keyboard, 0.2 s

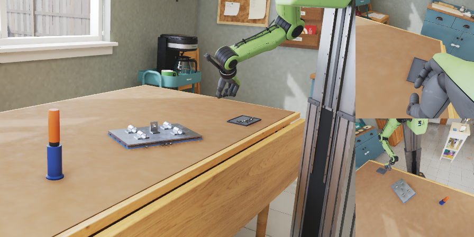R 195 340 1669, -25 94 22, 64 -1 77, 4, tips 17 33 106, 18 61 108, 6 43 74, -10 40 66. Base. Camera 466, 1 25 97, 100 -5 0

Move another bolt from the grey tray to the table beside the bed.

> f22 x1
